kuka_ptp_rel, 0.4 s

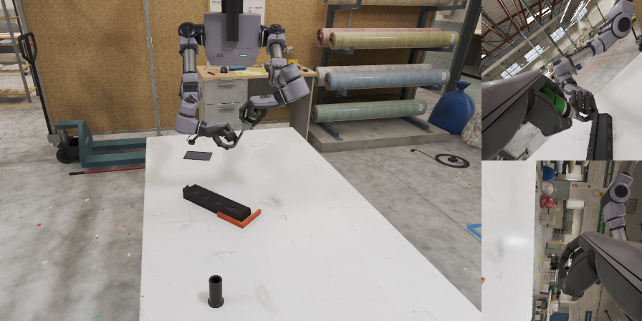R joints 42 -4 57 71 -87 -139, 646 -3 268, 56 66 -51, -65 72 23, 0, tips 15 40 108, 21 51 110, 5 44 66, -12 41 59, -27 39 54. L joints 62 -2 47 63 -102 -74, 648 51 381, -4 -42 -91, 8 90 -42, 29, tips 15 -24 124, 22 -68 125, 5 -68 125, -12 -43 56, -28 -40 51. Torso joints 563. Base. Camera 1882 -49 831, -89 5 -45, 5 100 2

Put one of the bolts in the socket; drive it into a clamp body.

R: PTP_REL {A1 0.02, A2 -0.10, A3 0.43, A4 -0.10, A5 -0.09, A6 0.44}
R: GRIP(0.3)
L: PTP_REL {A1 0.03, A2 -0.01, A3 -0.05, A4 0.00, A5 0.02, A6 -0.02}
L: GRIP(13.6)
